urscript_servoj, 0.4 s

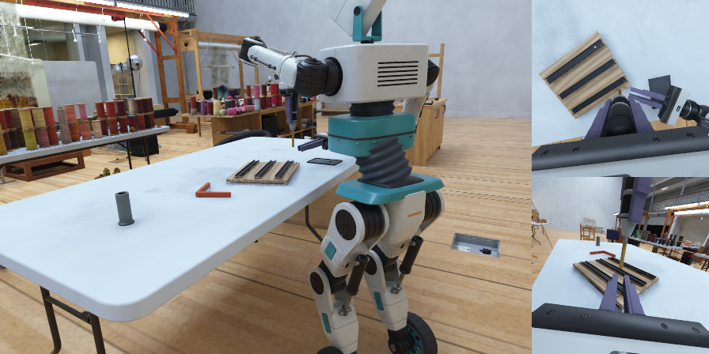R joints 35 29 -45 69 -53 65 -94, 498 -15 91, 0 99 -16, 100 0 0, 13. L joints 110 12 -105 77 -69 85 86, 497 31 223, 0 1 -100, 40 -91 -1, 37. Torso joints 340. Base. Camera -877 878 409, 86 -44 -26, -47 -88 -5
servoj([0.6172, 0.4994, -0.7775, 1.2023, -0.9221, 1.1393, -1.6430]) # right
rq_move(229) # right
servoj([1.9140, 0.2048, -1.8266, 1.3489, -1.2006, 1.4805, 1.4981]) # left
rq_move(181) # left
set_torso([0.340])
set_base([0.000, 0.000, 0.0000])

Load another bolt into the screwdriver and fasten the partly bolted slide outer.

servoj([0.7421, 0.5808, -0.9284, 1.3722, -1.1212, 1.0270, -1.3292]) # right
servoj([1.9646, 0.3703, -1.8239, 1.5619, -1.2012, 1.4816, 1.5434]) # left
rq_move(235) # left
set_base([0.000, 0.000, 0.0005])
